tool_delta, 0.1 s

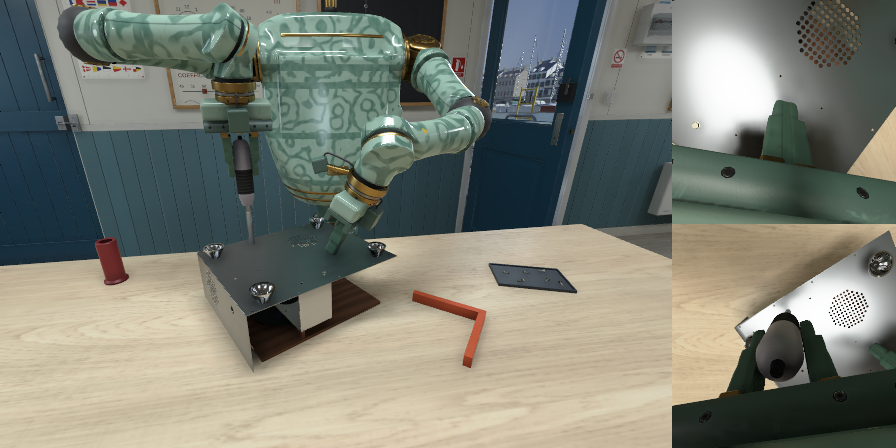R -175 107 587, -6 98 17, 95 0 31, 31. L -8 244 531, -40 89 21, 47 0 88, 0. Base. Camera 364, 0 35 94, 100 1 0

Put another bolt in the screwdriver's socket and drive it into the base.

R499500500500500500490 L500500501
